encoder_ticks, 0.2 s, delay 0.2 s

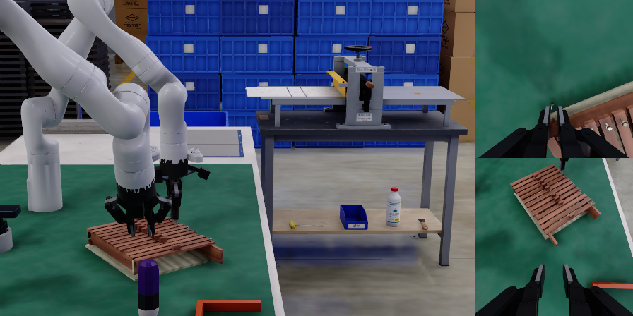R joints -61 38 -59 112 3 50 95, 415 -317 171, 0 50 -87, 100 0 0, 28. L joints 45 39 26 106 -26 41 -15, 453 124 59, 0 0 -100, 19 -98 0, 10. Camera 585 -1731 669, 2 97 -24, 100 -2 0
1349,2481,1374,3326,2083,2618,3132,28,2562,2496,2349,3258,1754,2511,1882,10

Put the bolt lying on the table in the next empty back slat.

1349,2481,1374,3326,2083,2618,3132,28,2560,2499,2345,3263,1750,2500,1886,10
